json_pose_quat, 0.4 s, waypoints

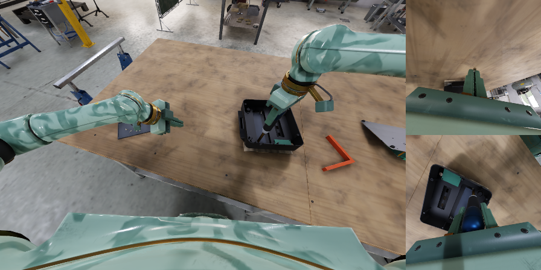R 458 -217 181, -1 0 -100, -62 79 0, 35. L 487 112 92, 33 -54 -77, 94 13 31, 2. Base. Head 3 58. Camera 162 4 531, 53 2 -85, 5 -100 0
{"right": {"position": [0.458, -0.217, 0.181], "rotation": [0.006, 0.327, -0.945, 0.000], "gripper": 0.035}, "left": {"position": [0.487, 0.112, 0.092], "rotation": [0.326, 0.656, 0.676, -0.085], "gripper": 0.002}, "base": [0.000, 0.000, 0.000], "head": [0.046, 1.011]}

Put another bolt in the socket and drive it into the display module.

{"right": {"position": [0.459, -0.217, 0.177], "gripper": 0.025}, "left": {"position": [0.490, 0.042, 0.102], "rotation": [0.413, 0.817, 0.401, 0.037], "gripper": 0.000}, "base": [0.000, 0.001, 0.001], "head": [0.036, 1.006]}
